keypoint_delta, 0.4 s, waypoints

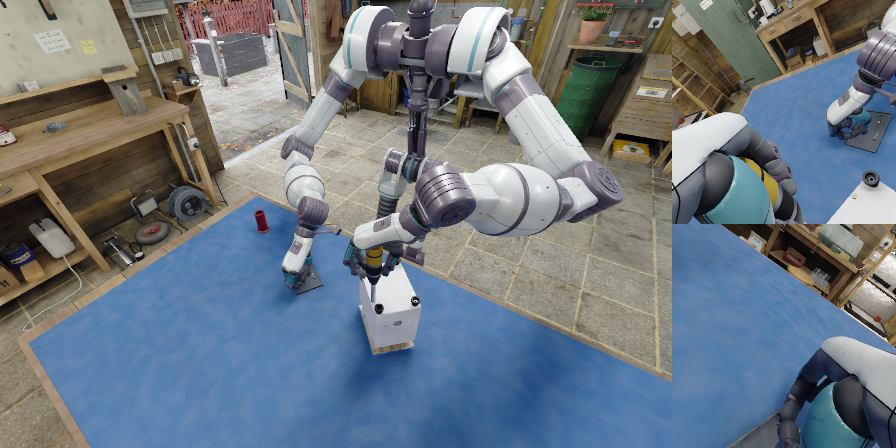R -161 816 682, -3 100 -4, -58 -5 -81, 0, tips 24 49 133, 28 66 135, 9 54 85. L 59 540 487, -1 100 0, 99 1 -13, 27, tips 22 -32 153, 33 -77 154, 10 -81 154. Base. Camera 843, -3 64 77, 100 5 0

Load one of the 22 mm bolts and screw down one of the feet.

R500498500503500504497500496t501503499i501496497m500501496 L500504500485500502516500499t503465488i498514495m499518493 B500500500
